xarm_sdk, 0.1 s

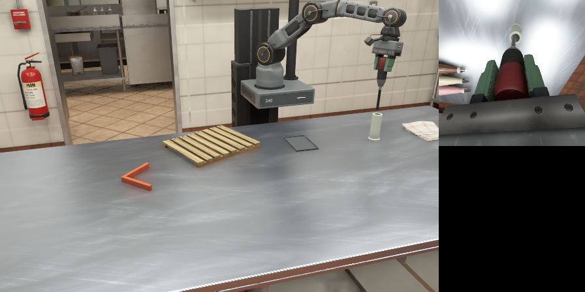R 566 276 309, 6 -14 -99, -94 -33 -1, 35. Base. Camera 1879 -716 638, -89 22 -40, 25 97 -2
arm.set_servo_cartesian([566.4, 276.1, 308.8, -179.4, -9.0, -70.7])
arm.set_gripper_position(317)
base.move(0.0, 0.0, 0.0)

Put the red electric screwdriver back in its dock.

arm.set_servo_cartesian([563.7, 284.4, 309.6, -179.3, -8.9, -70.2])
arm.set_gripper_position(236)
